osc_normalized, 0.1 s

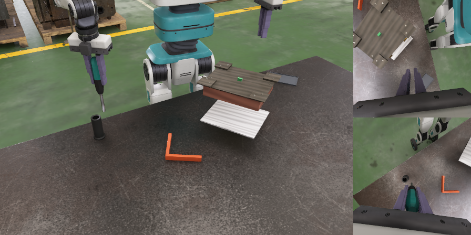R 451 -477 268, -7 5 -100, 55 83 1, 27. L 368 229 308, 0 0 -100, -100 0 0, 13. Base. Camera 1432 -552 802, -76 28 -59, 35 94 0

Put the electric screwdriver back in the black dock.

[-0.024, -0.078, -0.040, 0.004, 0.002, -0.052, 1.00, 0.000, 0.000, 0.000, 0.000, 0.000, 0.000, 0.80, 0.000, 0.000, 0.000]
